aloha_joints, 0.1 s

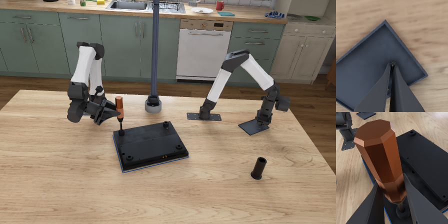R joints -6 -8 134 62 22 80, 272 -149 171, 4 93 -38, 100 -5 0, 31. L joints -71 14 114 52 90 -92, 121 611 15, 0 0 -100, 36 93 0, 6. Camera 1206 48 850, -81 3 -58, 0 100 5
[-1.238, 0.237, 1.992, 0.913, 1.575, -1.607, 0.09, -0.113, -0.132, 2.347, 1.087, 0.390, 1.395, 0.42]

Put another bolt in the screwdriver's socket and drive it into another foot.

[-1.237, 0.237, 1.992, 0.907, 1.575, -1.607, 0.00, -0.113, -0.129, 2.348, 1.083, 0.390, 1.395, 0.29]
